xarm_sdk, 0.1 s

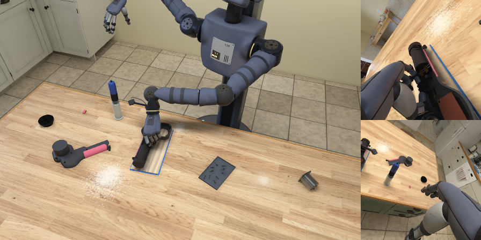R 383 -438 374, 0 1 -100, 100 0 0, 96, tips 15 -12 123, 21 106 124, 4 106 125, -13 107 122, -28 104 102. L 642 -18 39, -7 19 -98, -90 -44 -2, 10, tips 17 -29 106, 18 -64 108, 6 -45 62, -10 -43 56, -22 -42 51. Base. Camera 1242 592 1016, -57 -43 -70, -61 79 0
right.set_servo_cartesian([383.4, -438.0, 374.0, -179.9, -0.3, 89.9])
right.set_gripper_position(850)
right.move_thumb(15.0, -12.0, 123.1)
right.move_index(21.1, 105.7, 124.2)
right.move_middle(4.0, 106.2, 125.3)
right.move_ring(-12.5, 106.7, 121.6)
right.move_little(-28.1, 104.4, 102.2)
left.set_servo_cartesian([642.0, -18.4, 39.1, -178.9, 11.5, -63.4])
left.set_gripper_position(90)
left.move_thumb(17.0, -29.3, 106.4)
left.move_index(18.2, -63.8, 107.6)
left.move_middle(6.1, -45.1, 62.5)
left.move_ring(-10.1, -43.0, 55.9)
left.move_little(-22.0, -41.9, 50.9)
base.move(0.0, 0.0, 0.0)

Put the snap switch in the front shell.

right.set_servo_cartesian([383.3, -437.8, 374.1, -179.9, -0.3, 89.9])
right.move_thumb(14.9, -11.9, 123.1)
right.move_index(21.1, 105.6, 124.3)
right.move_middle(3.9, 106.2, 125.3)
right.move_ring(-12.6, 106.7, 121.6)
left.set_servo_cartesian([642.4, -17.8, 37.9, -179.5, 9.3, -63.5])
left.set_gripper_position(0)
left.move_thumb(17.4, -33.3, 104.4)
left.move_index(19.6, -55.9, 103.9)
left.move_middle(6.1, -44.6, 63.0)
left.move_ring(-10.2, -43.2, 55.7)
left.move_little(-21.6, -41.9, 51.0)
